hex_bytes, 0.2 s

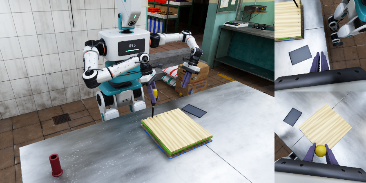R 117 612 1045, 31 94 -13, -40 0 -92, 37. L 353 667 1333, -29 94 -18, -51 0 86, 6. Base. Camera 1555, 1 47 88, 100 -2 0

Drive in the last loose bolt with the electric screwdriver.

7FC85274B7E68037F7C9C800800800800800800F03800800800
